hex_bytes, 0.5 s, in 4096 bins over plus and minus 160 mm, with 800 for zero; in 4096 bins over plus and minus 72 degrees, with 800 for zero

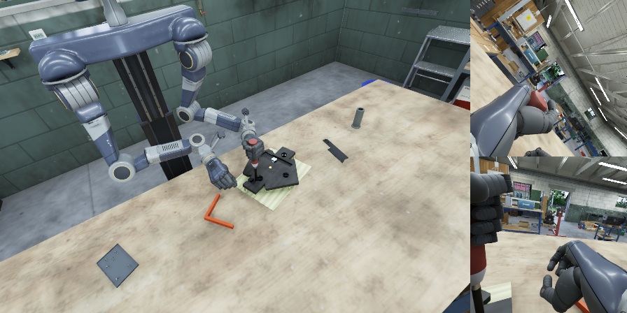R -80 689 570, 60 76 -24, 13 -39 -91, 1, tips 18 35 106, 19 59 108, 7 43 74, -10 40 66, -21 39 59. L -35 559 602, -52 -14 -84, -85 9 52, 0, tips 36 -63 102, 20 -35 72, 6 -34 71, -9 -30 65, -22 -30 63. Base. Camera 829, -8 68 73, 99 12 0

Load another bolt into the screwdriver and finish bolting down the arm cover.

800800800800800800FDA8008008008008008008008008008008008008008008008048137EF800800800FE9800800800800800800800800800800800800800800800800800800
